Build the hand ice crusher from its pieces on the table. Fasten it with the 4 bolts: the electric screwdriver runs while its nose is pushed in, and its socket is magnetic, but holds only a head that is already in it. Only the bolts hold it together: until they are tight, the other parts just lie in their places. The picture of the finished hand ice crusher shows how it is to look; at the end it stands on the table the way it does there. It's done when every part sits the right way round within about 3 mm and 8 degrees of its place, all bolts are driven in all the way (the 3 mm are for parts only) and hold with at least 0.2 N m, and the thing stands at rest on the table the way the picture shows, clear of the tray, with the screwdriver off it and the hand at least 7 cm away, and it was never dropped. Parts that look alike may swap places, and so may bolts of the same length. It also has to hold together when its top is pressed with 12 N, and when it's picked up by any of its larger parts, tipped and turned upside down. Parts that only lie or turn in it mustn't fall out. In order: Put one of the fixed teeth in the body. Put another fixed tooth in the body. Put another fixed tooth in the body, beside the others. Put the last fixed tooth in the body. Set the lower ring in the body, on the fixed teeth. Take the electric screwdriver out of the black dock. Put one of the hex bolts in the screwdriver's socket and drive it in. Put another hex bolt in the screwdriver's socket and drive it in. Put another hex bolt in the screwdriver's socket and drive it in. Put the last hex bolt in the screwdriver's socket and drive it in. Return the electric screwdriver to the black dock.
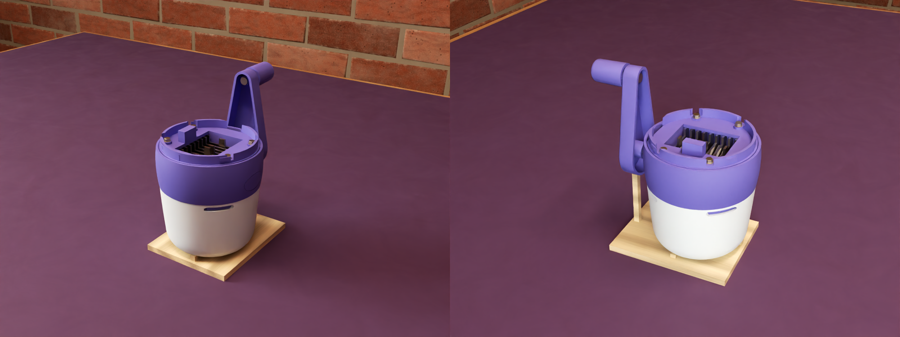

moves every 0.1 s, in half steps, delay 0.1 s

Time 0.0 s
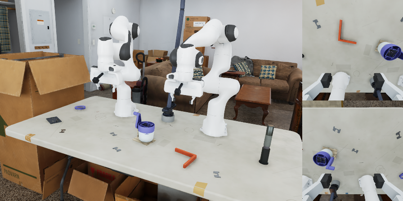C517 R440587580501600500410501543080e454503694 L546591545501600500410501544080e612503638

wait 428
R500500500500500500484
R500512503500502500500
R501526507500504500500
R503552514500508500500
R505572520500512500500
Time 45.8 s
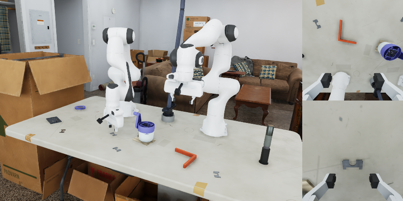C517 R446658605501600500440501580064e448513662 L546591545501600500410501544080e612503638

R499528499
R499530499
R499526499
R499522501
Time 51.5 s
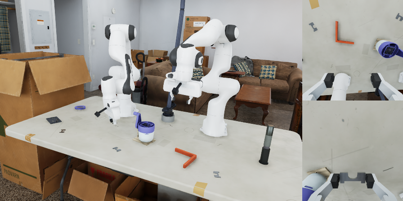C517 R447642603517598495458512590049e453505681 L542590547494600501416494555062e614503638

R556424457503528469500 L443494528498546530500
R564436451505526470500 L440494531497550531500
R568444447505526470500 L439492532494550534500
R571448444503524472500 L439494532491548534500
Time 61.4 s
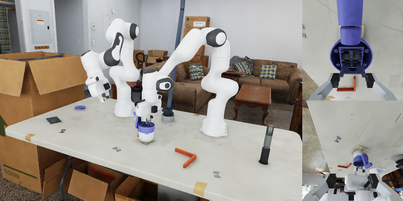C517 R435604586536593491524500597062e453503691 L503632583500600500563500578049e590508612

R459514515503500511500
R473510510503500509500
R487504504
R496502501
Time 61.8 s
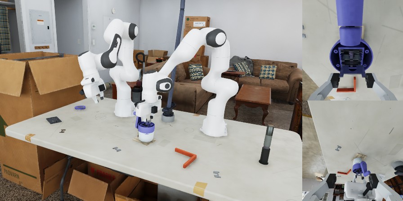C517 R429606589531595492524500597062e452503691 L503632583500600500563500578049e590508612

hold
hold
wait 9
L499504499
L497510497
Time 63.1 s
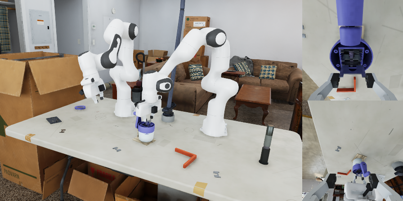C517 R429606589530595493524500597062e452503691 L503632583500600500563500578049e590508611

L497512497
L497506497
L499502499
hold
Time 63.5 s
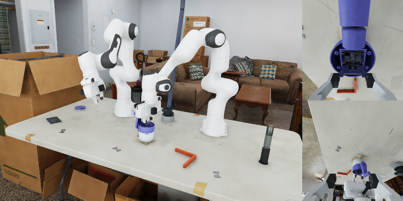C517 R429606589530595493524500597062e452503691 L503633582500600500563500578049e589509610

hold
hold
hold
L501500501500500503500
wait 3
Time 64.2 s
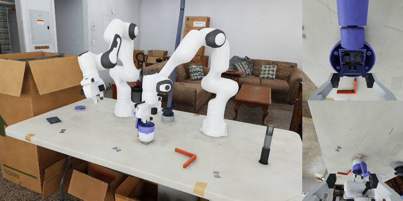C517 R429606589530595493524500597062e452503691 L503634582499600500563501578049e589508611

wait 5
L500502500
L500506500499500501500
L500508500
L500508500
L500508500
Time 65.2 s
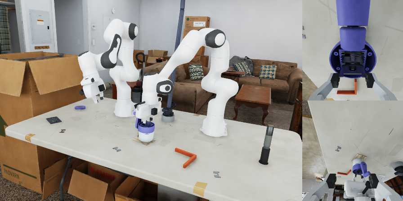C517 R429606589530595493524500597062e452503691 L503635582498600499563502578049e588509610

L500508500
L500508500
L500508500500500497500
L500510500
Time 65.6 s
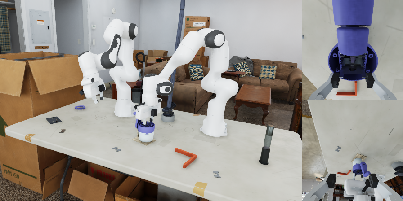C517 R429606589530595493524500597062e452503691 L503637582499600499563501577049e587509609

L499510499
L500510500
L500508500
L500510500
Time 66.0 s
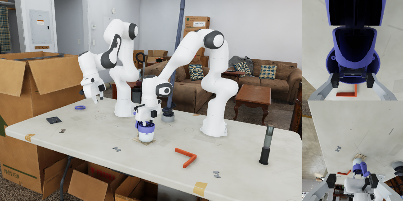C517 R429606589530595493524500597062e452503691 L503639582499600499563501578049e586510608

L500510500501500499500
hold
L500502500
hold
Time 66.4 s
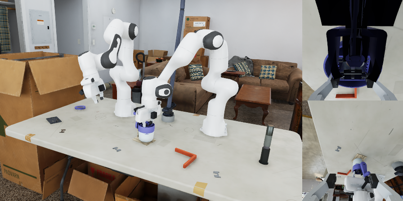C517 R429606589530595493524500597062e452503691 L503640582500600500563500578049e585511607

hold
hold
L500500500500500500515
L500500500500500500505
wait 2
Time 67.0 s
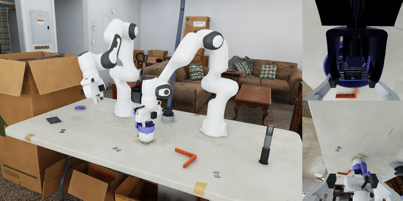C517 R429606589530595493524500597062e452503691 L503640582500600500563500578054e585511607

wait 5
Le503502489
hold
hold
hold
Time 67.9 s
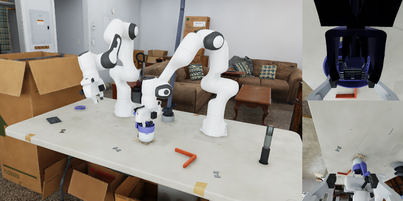C517 R429606589530595493524500597062e452503691 L503640582500600500563500578054e585511606

hold
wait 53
L500494500
L500480500
L500460500
